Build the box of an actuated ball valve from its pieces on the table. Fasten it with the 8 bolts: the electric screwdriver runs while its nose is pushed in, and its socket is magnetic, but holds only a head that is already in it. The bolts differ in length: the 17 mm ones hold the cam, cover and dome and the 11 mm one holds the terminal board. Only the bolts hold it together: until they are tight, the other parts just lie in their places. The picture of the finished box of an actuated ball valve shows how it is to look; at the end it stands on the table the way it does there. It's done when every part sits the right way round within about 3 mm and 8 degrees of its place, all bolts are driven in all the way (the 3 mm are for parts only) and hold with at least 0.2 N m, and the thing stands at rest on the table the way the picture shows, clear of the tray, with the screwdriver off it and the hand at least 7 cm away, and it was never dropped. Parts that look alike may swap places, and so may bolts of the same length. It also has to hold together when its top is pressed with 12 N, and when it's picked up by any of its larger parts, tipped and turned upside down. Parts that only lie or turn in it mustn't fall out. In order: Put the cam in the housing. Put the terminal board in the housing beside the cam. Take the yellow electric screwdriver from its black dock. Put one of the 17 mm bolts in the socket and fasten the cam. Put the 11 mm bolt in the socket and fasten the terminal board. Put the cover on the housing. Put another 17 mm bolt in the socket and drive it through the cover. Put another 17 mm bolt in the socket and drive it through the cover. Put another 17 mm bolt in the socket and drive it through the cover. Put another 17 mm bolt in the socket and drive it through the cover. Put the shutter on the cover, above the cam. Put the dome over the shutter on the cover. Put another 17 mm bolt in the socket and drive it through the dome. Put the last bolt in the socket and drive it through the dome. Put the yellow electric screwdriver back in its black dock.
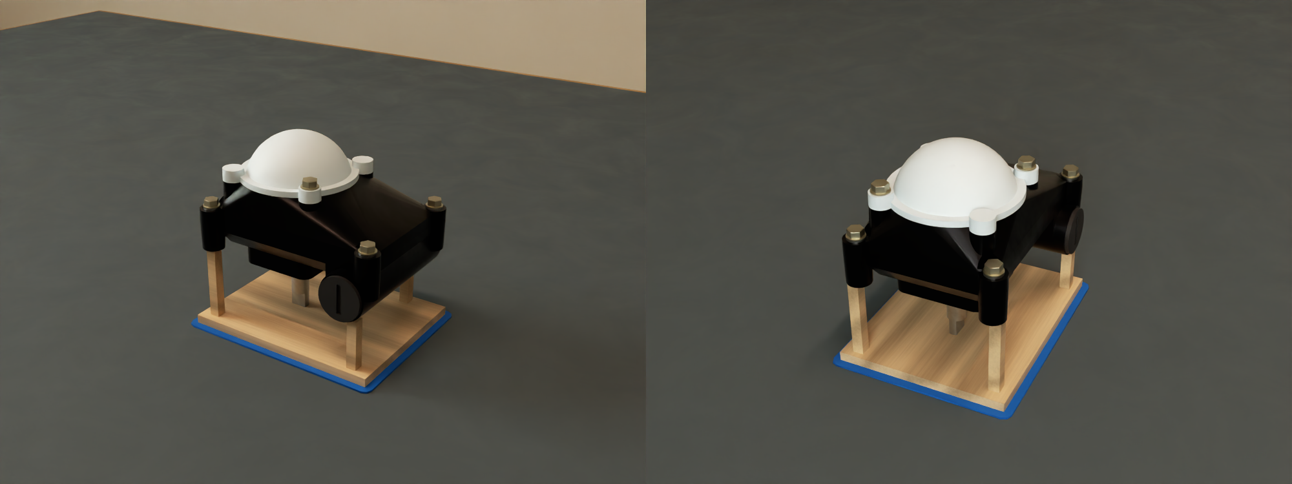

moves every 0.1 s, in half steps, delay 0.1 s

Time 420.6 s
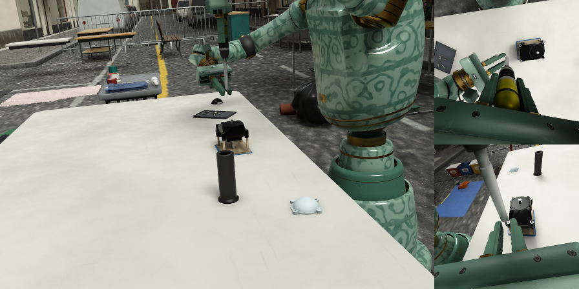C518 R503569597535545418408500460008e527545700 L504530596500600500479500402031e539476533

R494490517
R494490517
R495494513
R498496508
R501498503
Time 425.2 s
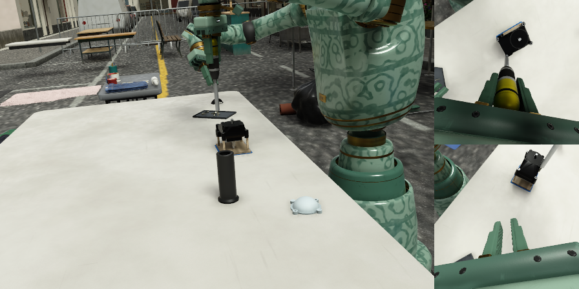C518 R492569637525577442435469431016e532532717 L495543580500600500447499415031e537492521

R490524580522466532500 L501510498
R491524579523466530500 L500506500
R491528579525464526500 L502504501
R494534578526464524500 L502502501
R495536576526462524500
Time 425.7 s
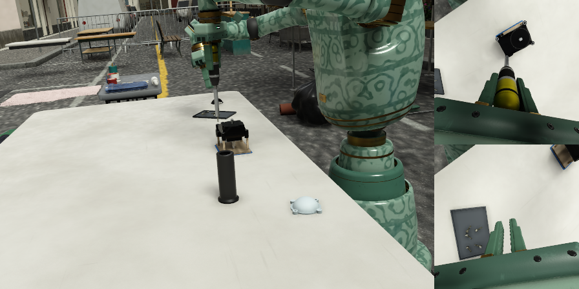C518 R488576660515593466471471409012e537529724 L495547580499600500448499415031e536495521

R493536575527462523500
R494538564527464518500
R495540554524468515500
R494540538521474511500
R495536522516480508500e505522496
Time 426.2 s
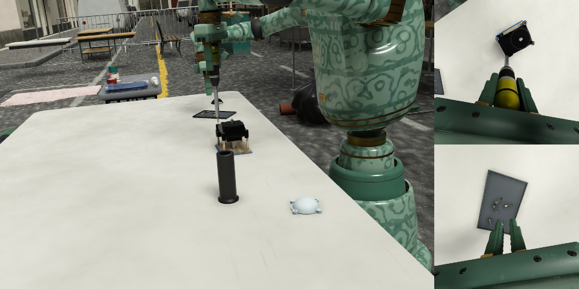C518 R486587678504600492508492401012e542531727 L495547580499600500448499415031e536495521

R497528510509490505500
R501520503504496502500
hold
hold
R500498500
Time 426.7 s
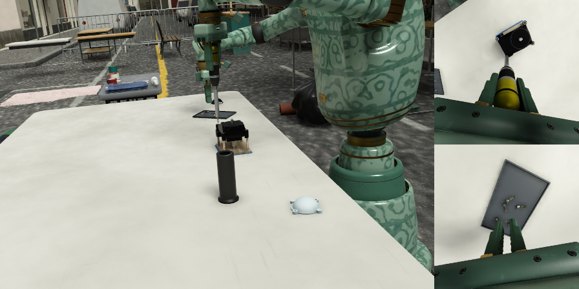C518 R486594681500600500519500402012e542534726 L495547580499600500448499415031e536495521

hold
hold
hold
hold
hold
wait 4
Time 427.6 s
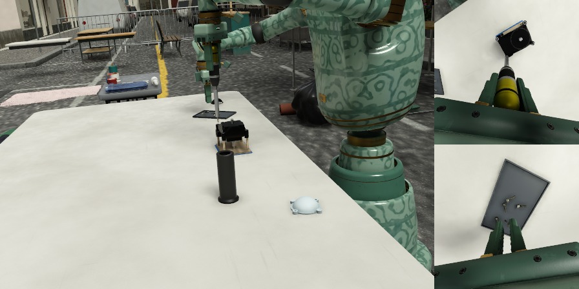C518 R486594681500600500518500402012e542534726 L495547580499600500448499415031e536495521

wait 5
L500500500
L499504497
L499504497
L500502500
L502500501
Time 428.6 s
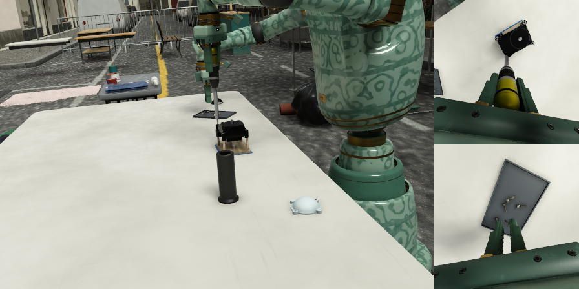C518 R486594681500600500518500402012e542534726 L494548580500600500448499415031e536495521

hold
L503498499
L503500499
hold
L500498500
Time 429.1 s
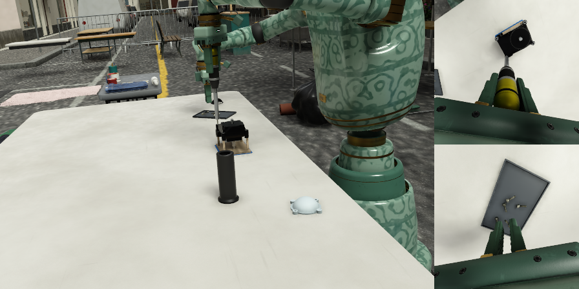C518 R486594681500600500518500402012e542534726 L495549580499600500448499415031e536496520

hold
hold
L503498499
L502500501
L502502501
L502502501
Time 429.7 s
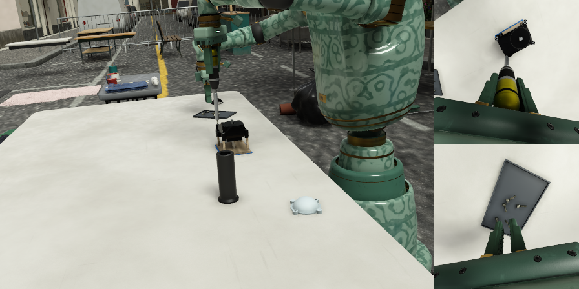C518 R486594681500600500518500402012e542534726 L495550580499600500448499415031e536496520

L502502501
L502502501
L502502501
L502502501
hold
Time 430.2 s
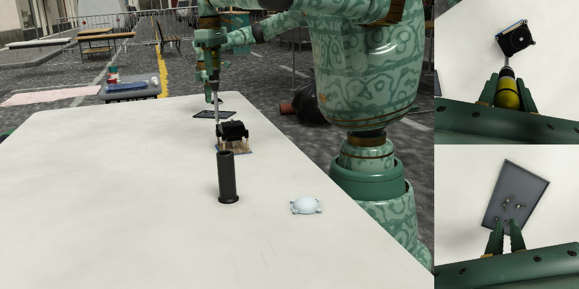C518 R486594681500600500518500402012e542534726 L495551580499600499448499415031e536497521

L501500498
hold
L503500499
hold
L504500502
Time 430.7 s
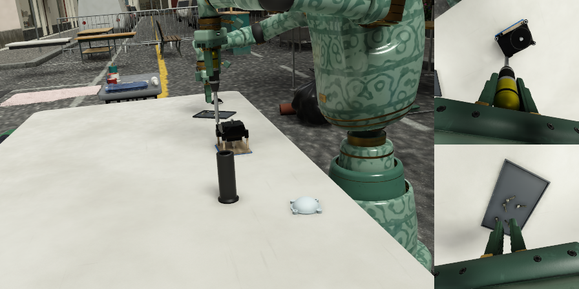C518 R486594681500600500518500402012e542534726 L495551580499600500448499415031e536497520

L502500501
hold
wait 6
L500504500
L500506500
L502506501
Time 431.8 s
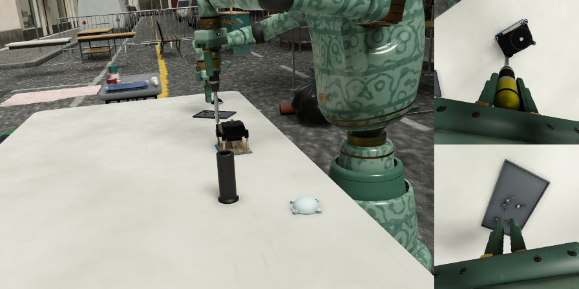C518 R486594681500600500518500402012e542534726 L495552580499600499448499415031e536497521

L502506501
L502506501
L500508500503500499500
hold
L502506501
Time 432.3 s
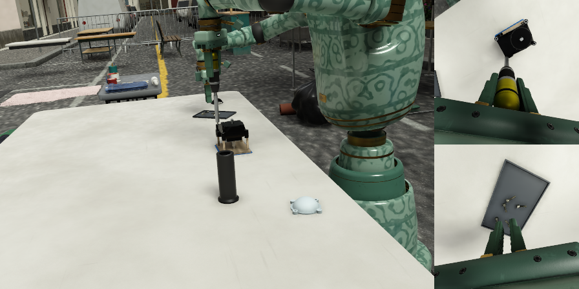C518 R486594681500600500518500402012e542534726 L495552580499600500448499415031e536498521

L502506501
L502508501
hold
hold
hold
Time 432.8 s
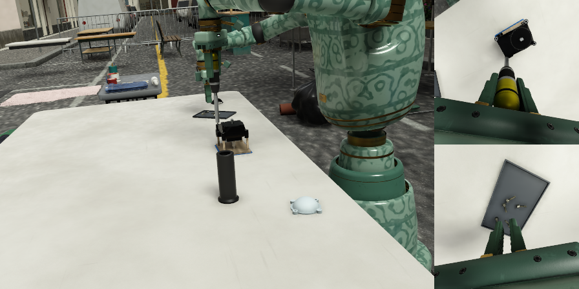C518 R486594681500600500518500402012e542534726 L495552580499600500448499415031e536498520

L502508501
hold
hold
hold
L502508501
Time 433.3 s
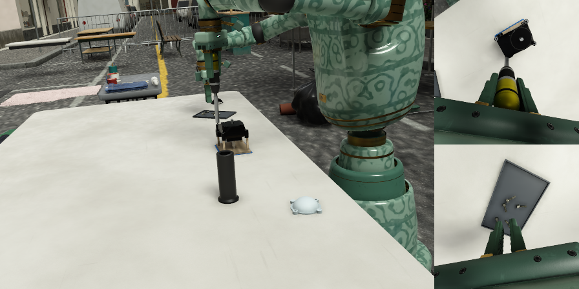C518 R486594681500600500518500402012e542534726 L495553580499600500448499415031e536498520

hold
hold
hold
L501508503
hold
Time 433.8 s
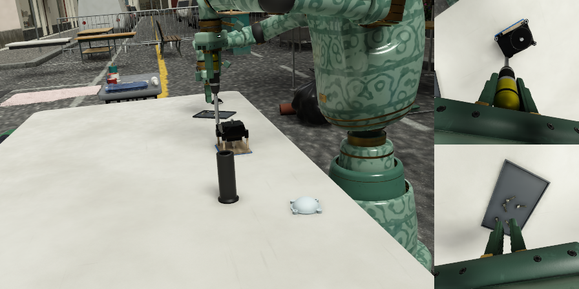C518 R486594681500600500518500402012e542534726 L495553580499600500448499415031e536498520

hold
L500508500
hold
hold
hold
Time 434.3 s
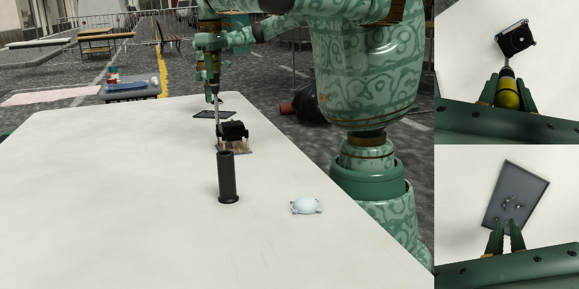C518 R486594681500600500518500402012e542534726 L495553580499600500448499415031e536499520

L502508501
hold
hold
hold
L501508503
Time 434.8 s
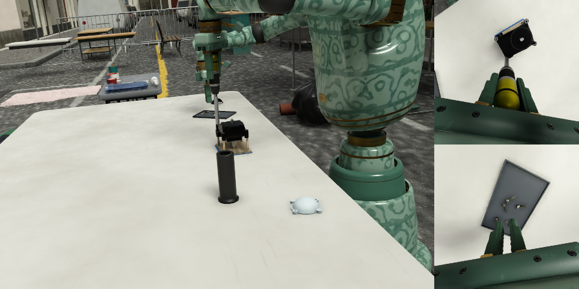C518 R486594681500600500518500402012e542534726 L495554580499600500448499415031e536499520

hold
L502508501
hold
hold
L501508503
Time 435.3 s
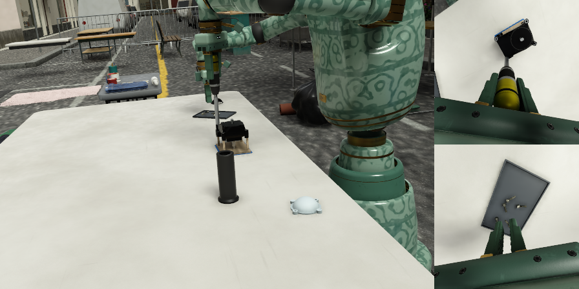C518 R486594681500600500518500402012e542534726 L495554580499600500448499415031e536499520

hold
L502508501
hold
hold
hold
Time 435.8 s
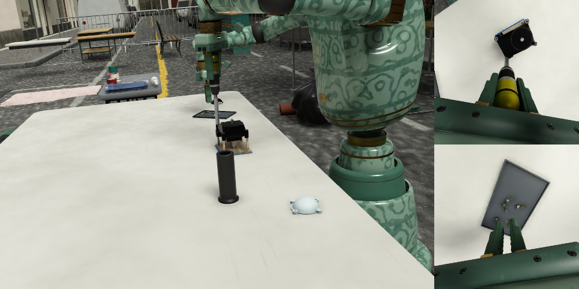C518 R486594681500600500518500402012e542534726 L495554580499600500448499415031e536499520

hold
Le504468506
hold
hold
hold
